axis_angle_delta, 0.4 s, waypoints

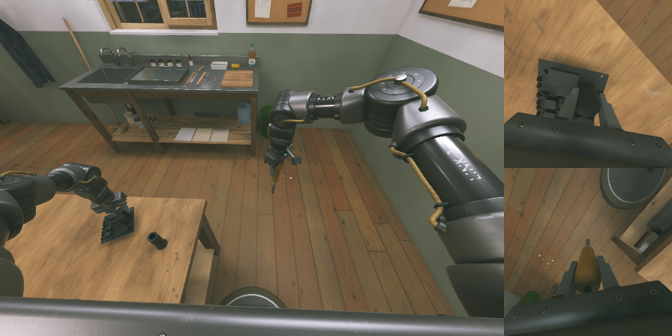R 584 -80 280, 1 1 -100, -74 67 0, 34. L 478 626 72, 0 0 -100, 45 -89 0, 34. Base. Camera 129 3 805, 66 2 -75, 3 -100 0

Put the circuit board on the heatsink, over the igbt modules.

right position: 0.0 0.0 0.1; gripper: 0.0
left position: -0.2 0.0 1.2; rotation: -0.39 0.91 -0.13 0.1; gripper: 0.0
base: 0.0 0.0 0.0
